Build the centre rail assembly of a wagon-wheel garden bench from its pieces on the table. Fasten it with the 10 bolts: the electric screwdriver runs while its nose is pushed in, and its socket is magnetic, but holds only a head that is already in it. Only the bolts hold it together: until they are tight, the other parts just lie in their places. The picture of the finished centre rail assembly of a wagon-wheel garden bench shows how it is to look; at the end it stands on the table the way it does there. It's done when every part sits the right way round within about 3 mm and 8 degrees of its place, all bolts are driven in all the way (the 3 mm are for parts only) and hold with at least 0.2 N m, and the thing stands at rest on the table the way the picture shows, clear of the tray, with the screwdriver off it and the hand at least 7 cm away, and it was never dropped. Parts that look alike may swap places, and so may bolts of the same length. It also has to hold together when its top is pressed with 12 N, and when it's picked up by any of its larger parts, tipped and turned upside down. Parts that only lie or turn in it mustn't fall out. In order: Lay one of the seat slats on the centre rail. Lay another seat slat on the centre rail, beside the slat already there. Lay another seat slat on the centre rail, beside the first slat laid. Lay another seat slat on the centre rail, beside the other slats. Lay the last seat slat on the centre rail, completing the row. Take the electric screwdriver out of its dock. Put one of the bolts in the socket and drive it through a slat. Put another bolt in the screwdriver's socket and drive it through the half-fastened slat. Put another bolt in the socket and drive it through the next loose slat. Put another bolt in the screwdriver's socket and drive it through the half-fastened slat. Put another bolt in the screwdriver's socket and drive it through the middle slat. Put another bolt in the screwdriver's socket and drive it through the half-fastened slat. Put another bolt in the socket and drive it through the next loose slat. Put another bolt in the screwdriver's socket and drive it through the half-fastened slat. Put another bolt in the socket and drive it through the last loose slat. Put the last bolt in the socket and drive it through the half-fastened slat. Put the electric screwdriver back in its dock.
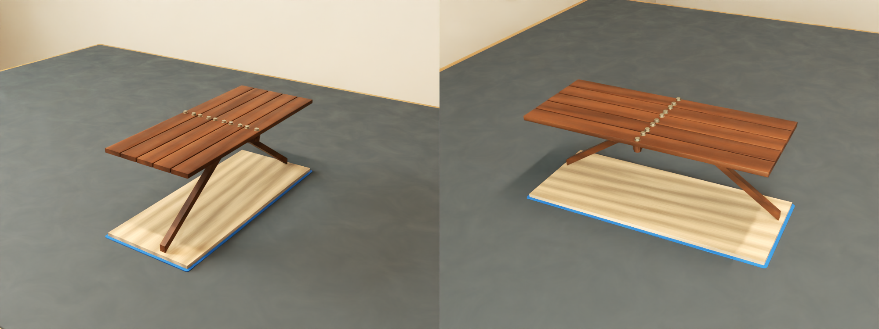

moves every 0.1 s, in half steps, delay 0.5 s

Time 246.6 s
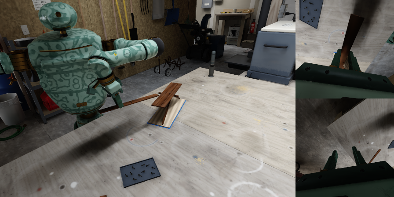C529 R346587382510597477589501545046e276555422 L465604419520597515441500581023e508551459

B496509572
B497509573
B497508570
B497507563
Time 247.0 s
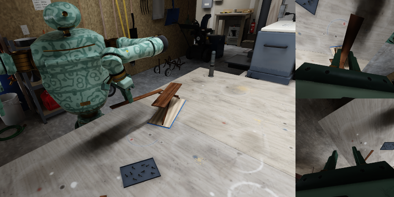C529 R363587380513597479584501555046e287555413 L478604430518597517432500573023e514551472

B497507554
B498505541
B499503527
hold
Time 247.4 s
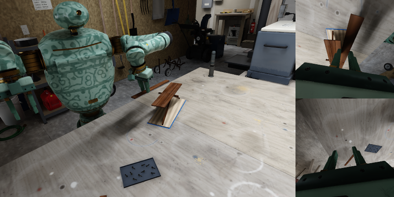C529 R395587381517597482570501571046e312555397 L496604454514597520418500558023e523551502

hold
hold
hold
hold
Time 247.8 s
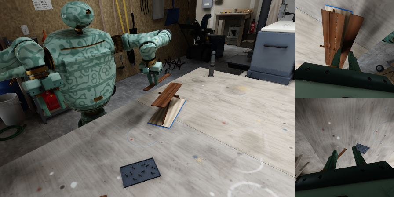C529 R416587386519597484559502580046e334555389 L506604473511597522411500545023e525551526

hold
hold
hold
hold
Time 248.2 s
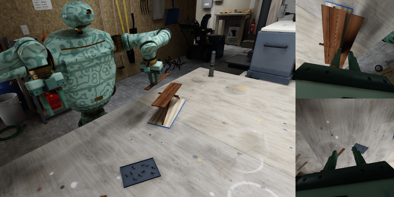C529 R417587386519597484559501581046e337555388 L506604474511597522410500544023e525551529

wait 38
L500502502
L500514502
L499528504
L499540504
L501546504
L501540504
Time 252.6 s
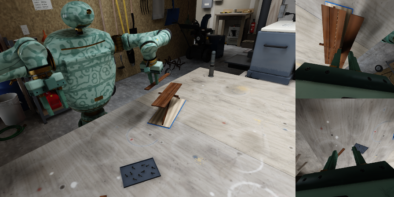C529 R417587386519597484559501581046e337555388 L506604474511597522410500544023e525551529

L499530504
L498516502
L498506502
hold
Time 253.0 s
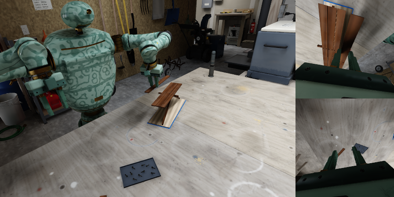C529 R417587386519597484559501581046e337555388 L506610474511597522410500544023e525555529

hold
hold
hold
hold
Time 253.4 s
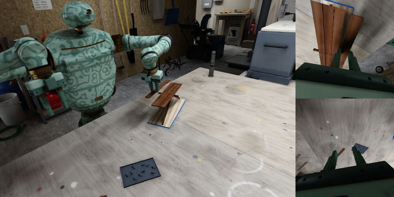C529 R417587386519597484559501581046e337555388 L506617475511597522410500544023e526560529

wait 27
L502502500
L505510497
L507516495
L505518497
L502516498
L502516498
L502512500
